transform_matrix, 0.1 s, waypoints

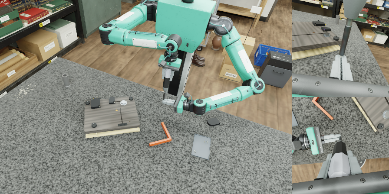R 489 60 1057, 0 0 -100, 9 -100 0, 32. L 491 70 877, 0 -98 -22, -100 -1 0, 2. Base. Camera 1359 272 1751, -67 -25 -69, -40 91 6
right matrix: 0.996 0.087 0.000 0.489 0.087 -0.996 -0.002 0.060 0.000 0.002 -1.000 1.057; gripper: 0.032
left matrix: 0.006 -1.000 0.005 0.491 -0.221 -0.006 -0.975 0.070 0.975 0.005 -0.221 0.877; gripper: 0.002
base: 0.000 0.000 0.000

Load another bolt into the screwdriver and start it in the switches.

right matrix: 0.997 0.072 0.001 0.488 0.072 -0.997 -0.003 0.061 0.001 0.003 -1.000 1.057; gripper: 0.022
left matrix: 0.000 -1.000 0.004 0.489 -0.219 -0.004 -0.976 0.070 0.976 -0.001 -0.219 0.881; gripper: 0.000
base: 0.000 0.001 0.000
